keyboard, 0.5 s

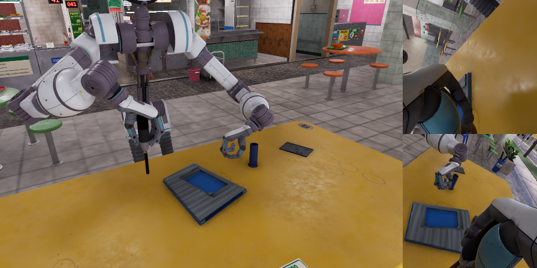R -202 404 848, -5 100 2, 96 4 27, 24, tips 22 31 153, 35 74 155, 9 77 154. L 119 646 1125, -21 80 -57, 96 6 -27, 0, tips 25 -51 133, 28 -66 135, 9 -56 81. Base. Camera 1458, -1 42 91, 100 3 0

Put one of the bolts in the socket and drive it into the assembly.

R> x15 L> d10 f5 s7 k17 e3 j2
